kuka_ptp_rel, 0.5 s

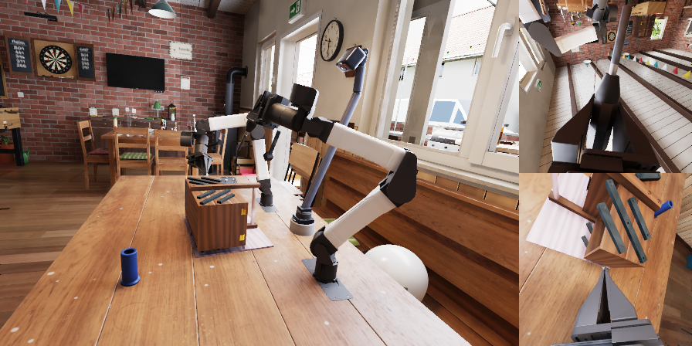R joints -9 12 90 78 50 39, 371 -219 187, 12 63 -77, 71 49 51, 1. L joints 37 -39 113 5 59 -8, 249 55 439, 36 -92 17, 89 39 24, 34. Camera 474 923 483, -28 -93 -24, -96 27 7

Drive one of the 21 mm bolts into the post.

R: PTP_REL {A1 -12.51, A2 2.73, A3 -0.15, A4 2.07, A5 8.98, A6 -22.12}
R: GRIP(0.0)
L: GRIP(24.3)
